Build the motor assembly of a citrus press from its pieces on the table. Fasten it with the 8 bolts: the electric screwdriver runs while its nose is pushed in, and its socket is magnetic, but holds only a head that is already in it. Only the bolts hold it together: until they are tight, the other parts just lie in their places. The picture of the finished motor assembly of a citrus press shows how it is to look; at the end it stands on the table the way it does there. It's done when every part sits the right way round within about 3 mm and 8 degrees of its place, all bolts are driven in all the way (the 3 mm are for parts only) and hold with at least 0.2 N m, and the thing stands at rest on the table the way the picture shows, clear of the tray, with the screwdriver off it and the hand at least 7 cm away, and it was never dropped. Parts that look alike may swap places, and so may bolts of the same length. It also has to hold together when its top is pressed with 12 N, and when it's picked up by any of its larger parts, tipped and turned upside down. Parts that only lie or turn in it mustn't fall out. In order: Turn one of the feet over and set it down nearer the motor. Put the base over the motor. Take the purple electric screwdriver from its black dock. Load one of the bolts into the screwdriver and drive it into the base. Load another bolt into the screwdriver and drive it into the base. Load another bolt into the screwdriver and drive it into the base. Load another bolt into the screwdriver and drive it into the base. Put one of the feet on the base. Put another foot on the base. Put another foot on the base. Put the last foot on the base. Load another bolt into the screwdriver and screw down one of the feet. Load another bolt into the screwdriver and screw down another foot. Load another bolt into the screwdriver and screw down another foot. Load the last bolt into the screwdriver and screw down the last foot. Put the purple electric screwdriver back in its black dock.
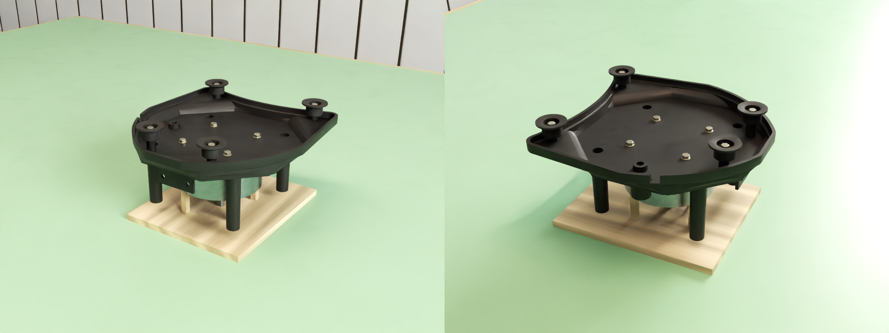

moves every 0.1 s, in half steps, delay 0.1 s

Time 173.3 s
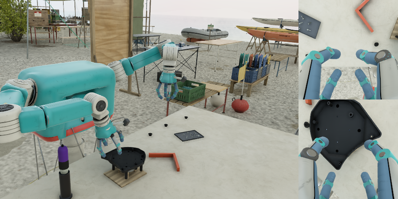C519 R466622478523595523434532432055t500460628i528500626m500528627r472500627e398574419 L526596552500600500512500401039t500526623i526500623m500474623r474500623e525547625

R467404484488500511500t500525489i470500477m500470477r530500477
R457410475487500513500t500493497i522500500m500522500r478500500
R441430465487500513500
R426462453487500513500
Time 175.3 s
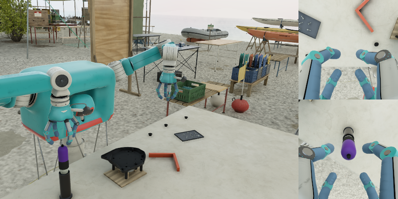C519 R428606452499600500430500429065t500461623i539500623m500539623r461500623e365559418 L526596552500600500512500401039t500526623i526500623m500474623r474500623e525547625

hold
hold
hold
hold
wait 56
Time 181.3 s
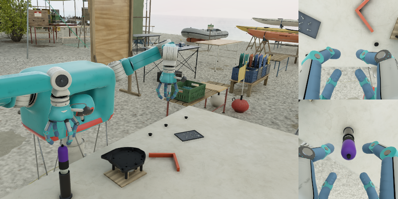C519 R428606452499600500430500429065t500461623i539500623m500539623r461500623e365559418 L526596552500600500512500401039t500526623i526500623m500474623r474500623e525547625

hold
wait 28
R497498501
R497508501
R497522501
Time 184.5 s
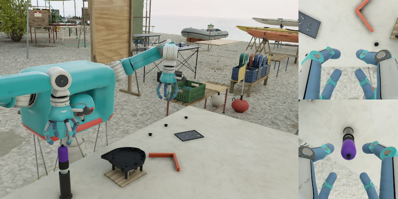C519 R427607452500600500430500429065t500461623i539500623m500539623r461500623e364559418 L526596553500600500512500401039t500526623i526500623m500474623r474500623e525547625

R497544498
R498562499
R497568501
R497564501
